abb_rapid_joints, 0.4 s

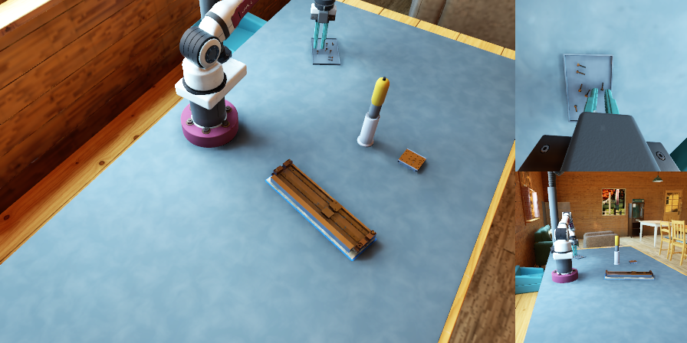R joints -81 65 56 -27 77 125, 101 504 30, 6 -12 -99, -89 -45 0, 13. Camera 606 -670 946, -33 51 -80, 84 55 0
MoveAbsJ [-80.9,65.2,55.7,-27.0,77.3,124.6], vmax, fine, tool0;
g_MoveTo 13.1;

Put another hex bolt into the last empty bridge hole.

MoveAbsJ [-81.0,65.7,55.4,-26.8,77.2,125.7], vmax, fine, tool0;
g_MoveTo 19.1;
